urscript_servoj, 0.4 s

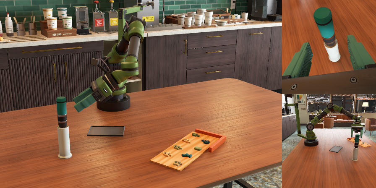R joints 37 44 -37 81 -58 73 -96, 86 -528 195, -73 -42 -53, -50 87 0, 66. Camera 664 -1599 605, -29 91 -30, 95 31 0
servoj([0.6473, 0.7728, -0.6501, 1.4053, -1.0123, 1.2716, -1.6826])
rq_move(77)

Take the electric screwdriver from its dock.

servoj([0.7079, 0.8050, -0.6415, 1.4044, -0.9980, 1.1953, -1.6536])
rq_move(93)
